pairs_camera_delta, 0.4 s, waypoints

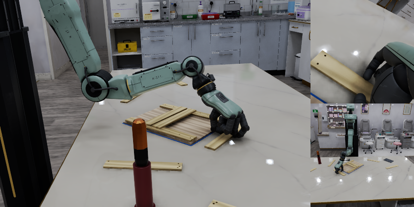R 244 112 1040, 5 95 32, 76 17 -63, 18, tips 23 31 128, 23 81 129, 8 54 76, -13 52 67. Base. Camera 445, -5 -95 -32

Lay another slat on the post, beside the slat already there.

position x=-1 y=-13 z=-3 rotation rx=+0.0 ry=+0.0 rz=+0.1 grip=-15 thumb thumb_x=+0 thumb_y=+7 thumb_z=-2 index index_x=+0 index_y=-6 index_z=-2 middle middle_x=+0 middle_y=+0 middle_z=+0 ring ring_x=+0 ring_y=+0 ring_z=+0
